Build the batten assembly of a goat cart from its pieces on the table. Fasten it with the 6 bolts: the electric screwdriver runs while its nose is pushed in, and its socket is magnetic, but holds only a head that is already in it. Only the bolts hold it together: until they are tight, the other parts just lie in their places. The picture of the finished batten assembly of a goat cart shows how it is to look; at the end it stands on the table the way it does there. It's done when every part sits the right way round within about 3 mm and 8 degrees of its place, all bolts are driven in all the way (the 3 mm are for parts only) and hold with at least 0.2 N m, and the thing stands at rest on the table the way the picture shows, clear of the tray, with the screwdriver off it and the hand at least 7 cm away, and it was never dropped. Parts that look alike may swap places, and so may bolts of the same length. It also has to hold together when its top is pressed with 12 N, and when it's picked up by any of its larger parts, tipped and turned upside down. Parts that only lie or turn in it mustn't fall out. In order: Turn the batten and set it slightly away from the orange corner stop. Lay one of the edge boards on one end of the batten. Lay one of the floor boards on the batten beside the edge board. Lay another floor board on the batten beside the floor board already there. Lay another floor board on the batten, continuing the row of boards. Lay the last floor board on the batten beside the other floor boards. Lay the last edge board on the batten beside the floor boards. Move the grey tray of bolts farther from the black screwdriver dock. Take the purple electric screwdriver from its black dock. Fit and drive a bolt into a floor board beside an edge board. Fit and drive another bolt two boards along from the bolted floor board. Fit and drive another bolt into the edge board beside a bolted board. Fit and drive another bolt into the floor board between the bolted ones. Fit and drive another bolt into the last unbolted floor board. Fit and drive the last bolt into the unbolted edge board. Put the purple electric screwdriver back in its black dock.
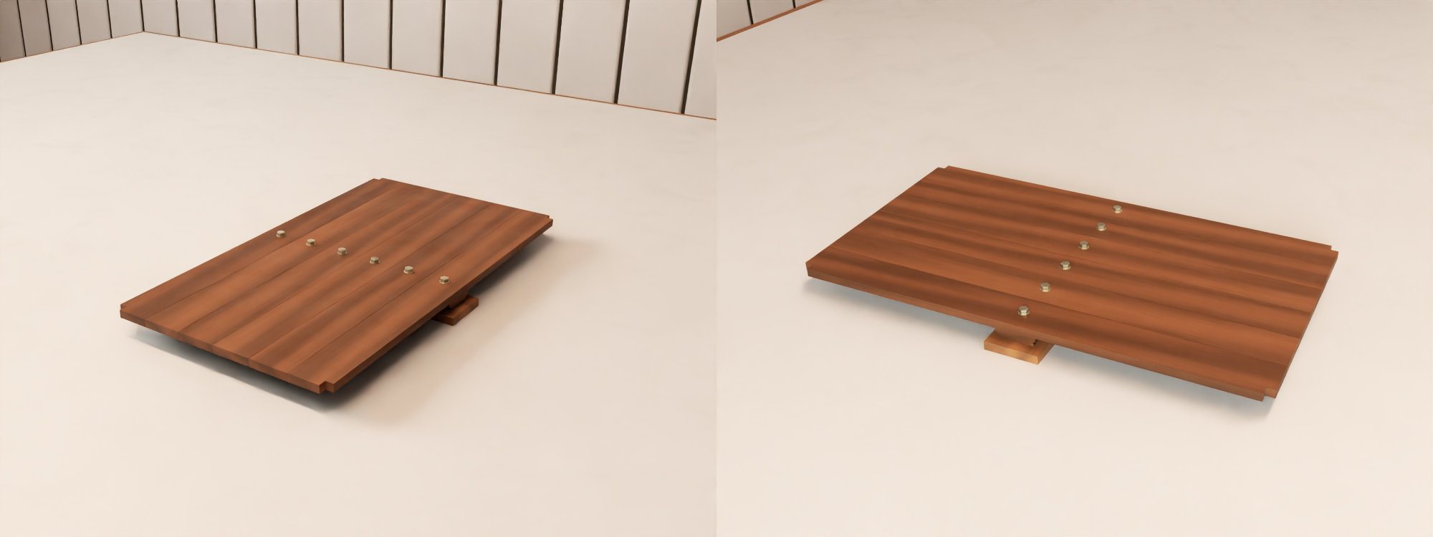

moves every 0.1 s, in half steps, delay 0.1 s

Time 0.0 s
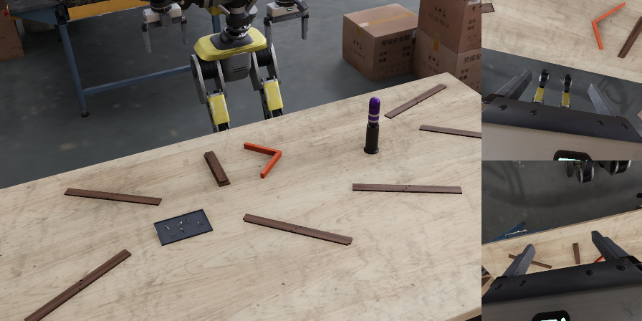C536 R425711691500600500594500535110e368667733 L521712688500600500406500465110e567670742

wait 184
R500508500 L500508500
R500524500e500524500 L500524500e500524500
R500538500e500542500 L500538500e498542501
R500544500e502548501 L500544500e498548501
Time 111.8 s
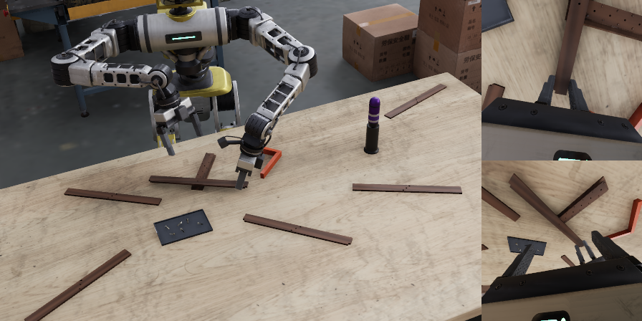C536 R441755615524595481564500577110e358701642 L478784602470595504520502598028e531716660

L500500500499500498510
hold
L499500498500500500500
hold
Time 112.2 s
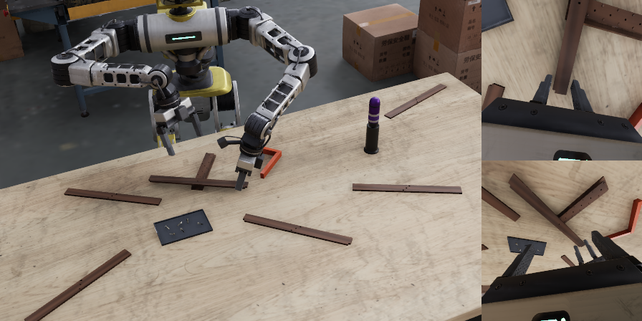C536 R441755615524595481564500577110e358701642 L478784601471596504520502598038e531716660

hold
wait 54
L500492500
L501476502
L509458502499500498500
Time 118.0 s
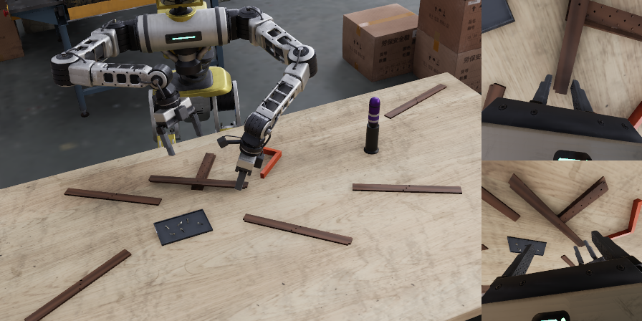C536 R441755615524595481564500577110e358701642 L479781601471596504520502598038e531714660

L525446502501500496500
L553454496499500490505e520466511
Re500494500 L583478494498498484500
L602494493499498480500
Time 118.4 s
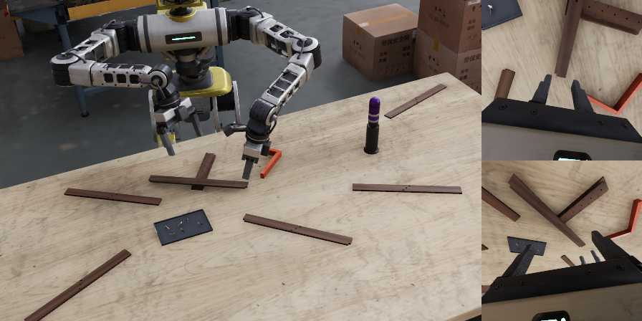C536 R441755615524595481564500577110e358700642 L490773601478598503519501598043e535708662

R500500500 L606498492498498478500
L606502494498498478500
L608500494497498480500
L610502493497496480500
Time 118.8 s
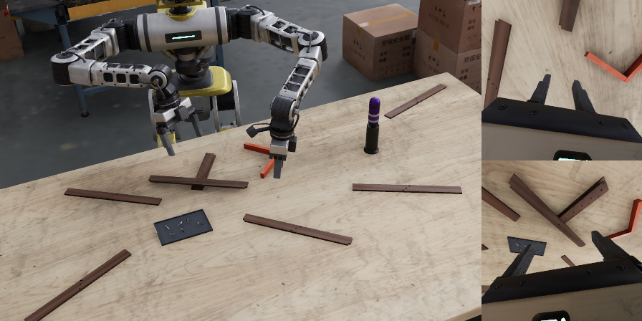C536 R441755615524595481564500577110e358700642 L514773599494600501518500598043e540706666

L608502494496496478500
L604500495498498478504e511490511
L606498494498498478500
L606500494496498478500
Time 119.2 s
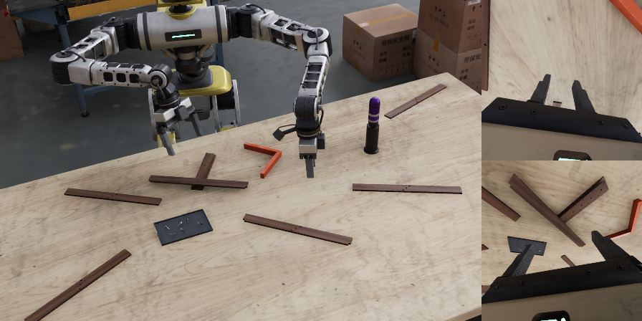C536 R441755615524595481564500577110e358699642 L538772598510599499516500599047e543705669

L608500494496498478500
L606500492496498478500
L599506492497498480500
L581520493498498484500
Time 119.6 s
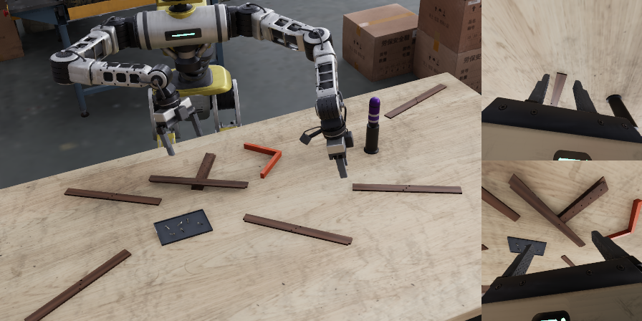C536 R441755615524595481564500577110e358699642 L561773596525597496514500599047e543707669

L551542497499498490503
L522550498498500494500
L506544498499500496497
L502528499
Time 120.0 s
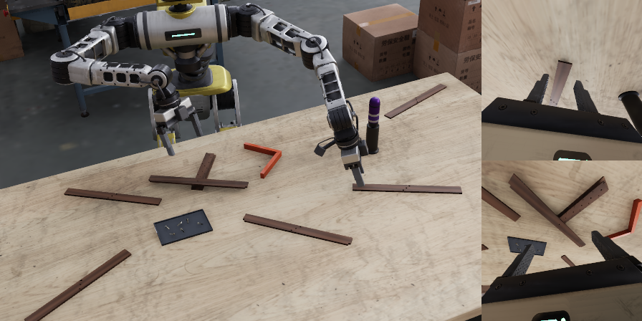C536 R441755615524595481564500577110e358699642 L568782596531595496513500599048e541713667

hold
hold
L498500499
hold
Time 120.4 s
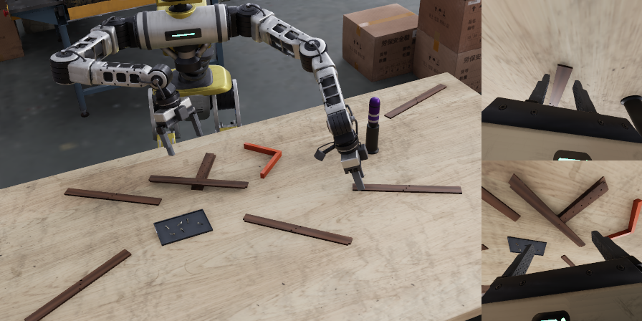C536 R441755615524595481564500577110e358699642 L568784596531595496513500599046e540713667

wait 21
L500502500
L500508500
L501514502
L501514502
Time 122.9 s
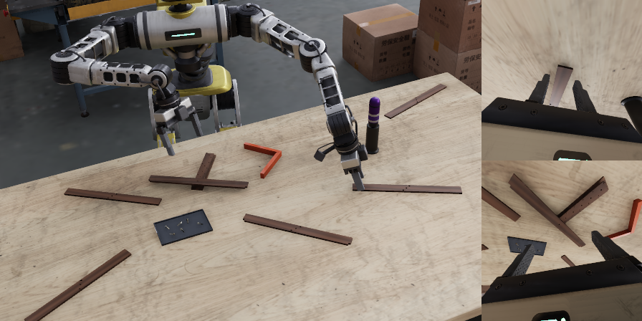C536 R441755615524595481564500577110e358699642 L568785595531595496513500599046e540714666

L502510499
L499508498
L500508500
hold
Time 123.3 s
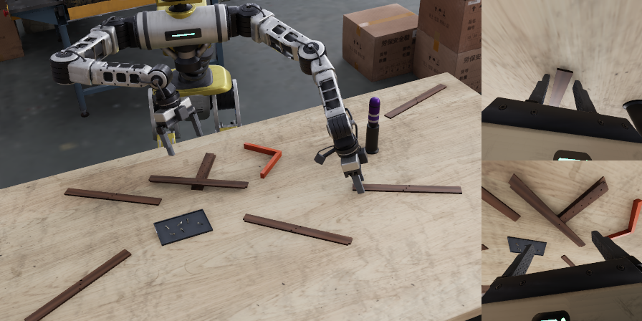C536 R441755615524595481564500577110e358699642 L568787596531595496513500599046e539716666

hold
L499500498500500500469
hold
hold
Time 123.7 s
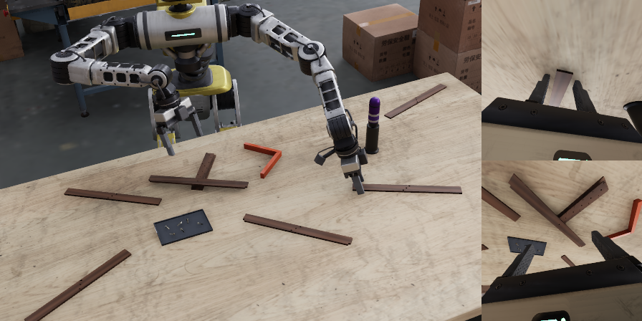C536 R441755615524595481564500577110e358699642 L568788595531595496513500599029e539716666

hold
L501498502
L501486502
L500468500
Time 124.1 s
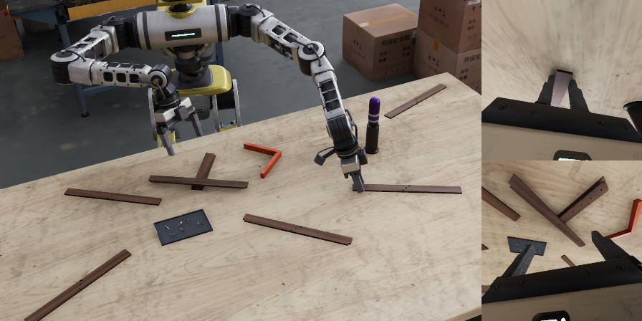C536 R441755615524595481564500577110e358699642 L568787596531595496513500599028e540715666

L500450500
L502442501
L501450502
L501466502
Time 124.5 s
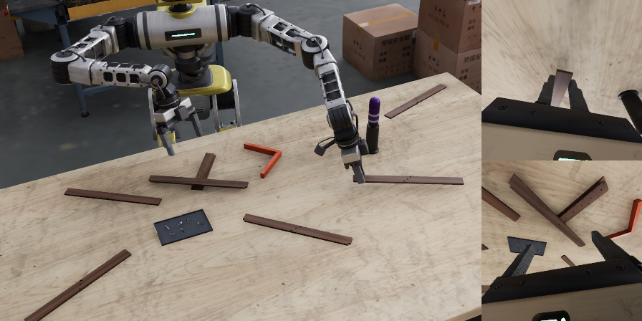C536 R441755615524595481564500577110e358699642 L568777596531595496513500599028e543710668

L500484500
hold
hold
hold
hold
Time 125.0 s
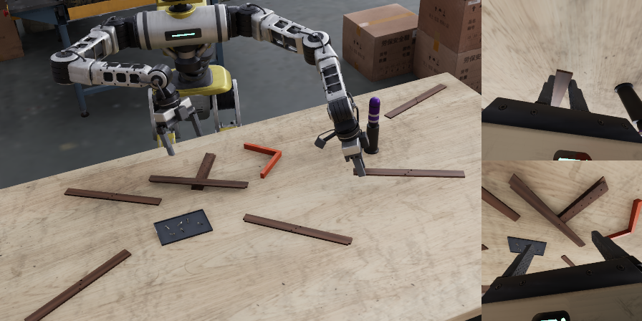C536 R441755615524595481564500577110e358699642 L568773596531595496513500599028e543709668

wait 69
L500498500
L500484500
L498464501
L498438501
L500416500e506458507
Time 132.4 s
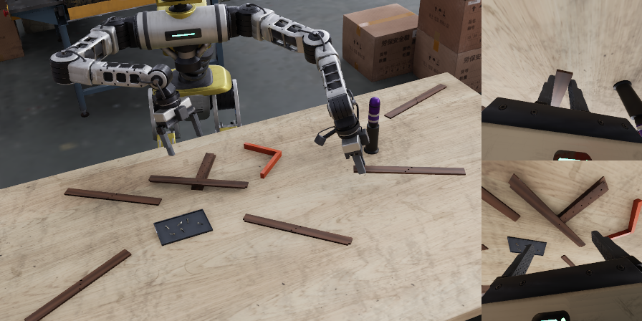C536 R441755615524595481564500577110e358699642 L568768596531595496513500599028e544705669

Re500500500 L500404500
L498400499e494454500
L497398497
L497392497
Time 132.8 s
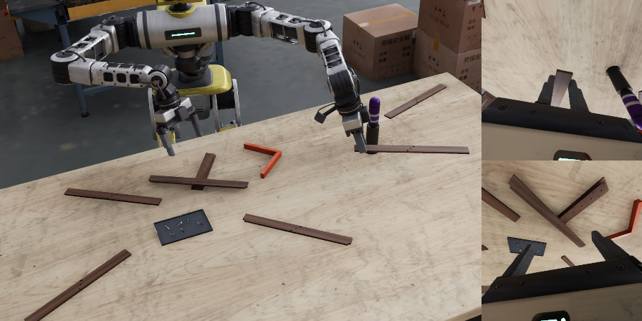C536 R441755615524595481564500577110e358698642 L568746595531595496513500599028e543695669

L500398500
L502398501
L497398503500500500500
R498500501 L485400504
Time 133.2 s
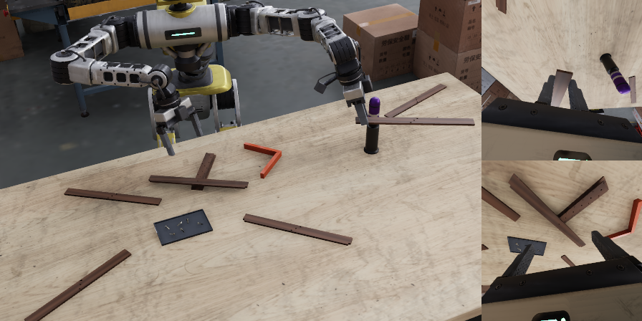C536 R441755615524595481564500577110e358699642 L568723596530595496513500599028e537686667

L456422508501498504500
L426450516502496508500e492468510
L406476519505496509500
R499498498 L397494519505494511500
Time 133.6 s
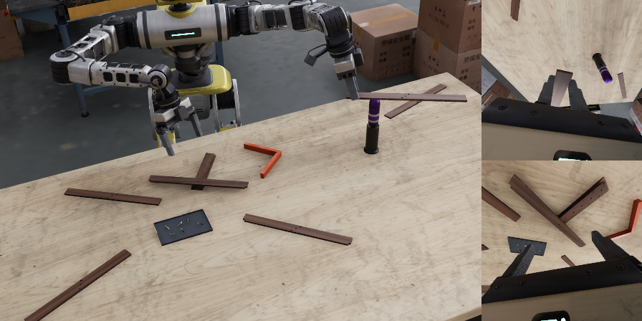C536 R441755615524595481564500577110e357699642 L556708598527596497511499599028e534679668

L395502518504494514500
L395504518506492515500e501494502
L395504518508488523500e487484497
L393504516510486530500e482484494
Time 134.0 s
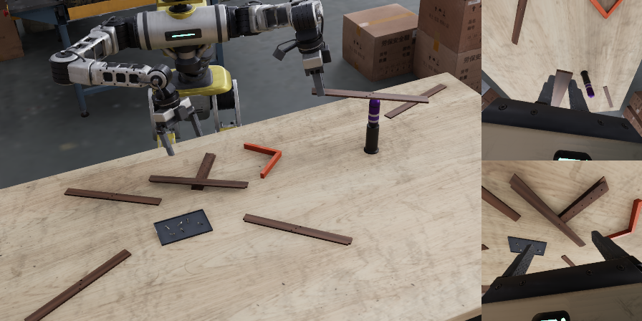C536 R441755615524595481564500577110e357699642 L533708602517599502506496600028e534677668

L394502516512482538500
L401500516514478544500
L413502515517476547500
L423500514517476547500e507522496
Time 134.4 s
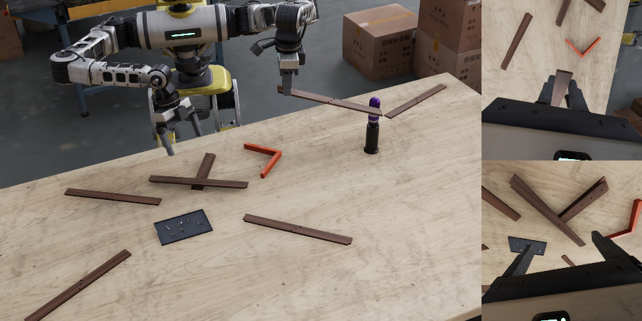C536 R440755615524595481564500577110e357699642 L511708606487598512494487599028e532679666

L429498513515476548500
L435496511515476548500
L442496509515476550500
L448494508517476549500
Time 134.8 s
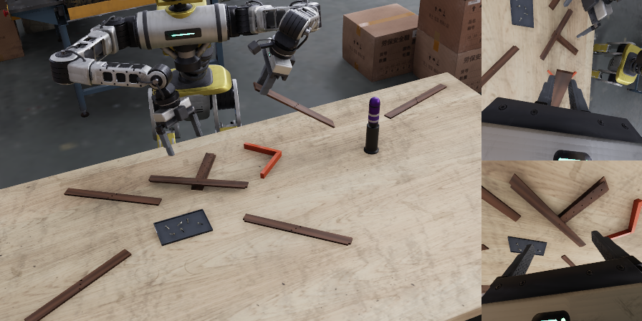C536 R441755615524595481564500577110e357699642 L496707609451585518484471595028e537685667

L452492507517476547500
L453490504515476548500
L457490503515474548500
L463490502517474547500e533558524
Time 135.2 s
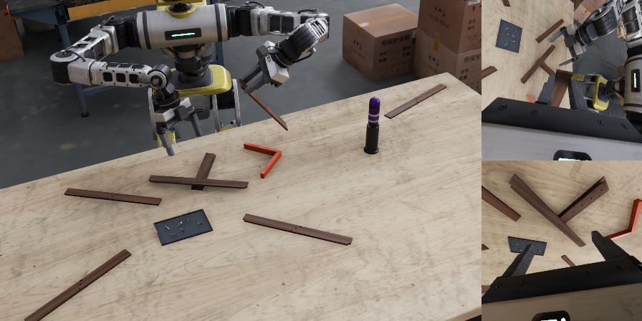C536 R441755615524595481564500577110e357699642 L485705611422560515481454587028e544695670

L465490501517476547500e529570523
R500498500500500500494 L465490499517476547500e525576524
R492494508504498493500e481502505 L465490501515476548500e522576527
R480494520512494484487 L465492501515476548500e517580531
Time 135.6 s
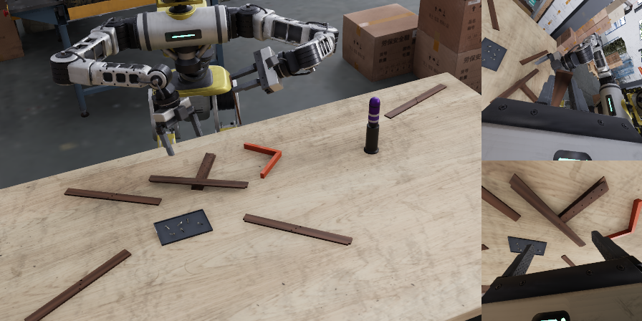C536 R440755615525595481563499577104e356700643 L477703611404527504485437576028e550711676

R466486534522490473500 L465494501515476548500e509578533
R451484550531486463484 L467504499514478546500e500586531
R443476557538482455500 L468512498514478546500e489594530
R438476562541480452485 L473528499516478543500e478602533
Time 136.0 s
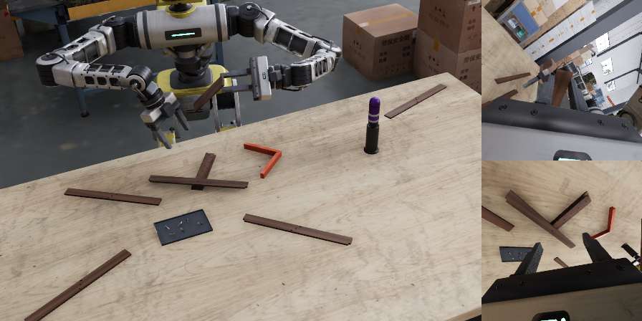C536 R432751624547588501553471579075e337707653 L469702611401492487497426567028e550730683

R437470565541480452500 L485554498510486530500e469598533
R435468567539480452487 L494576500504494515500e462588527
R445470566538482455500 L498570499502498506500e464566520
R464476566534484458500 L498546501e472542512
